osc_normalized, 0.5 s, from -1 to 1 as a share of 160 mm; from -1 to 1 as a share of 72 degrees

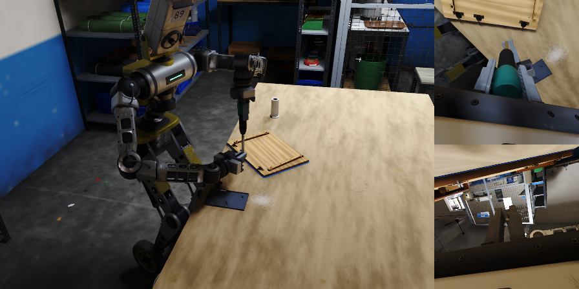R 442 -9 74, 0 99 -14, -100 0 0, 10. L 441 1 249, 0 1 -100, 84 -54 0, 36. Base. Camera 1139 -1091 888, -52 69 -51, 81 59 -4

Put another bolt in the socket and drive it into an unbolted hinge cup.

[0.015, -0.022, 0.007, -0.029, 0.055, -0.013, 0.82, -0.012, 0.086, 0.106, 0.000, 0.000, 0.000, 0.53, 0.000, 0.000, 0.000]
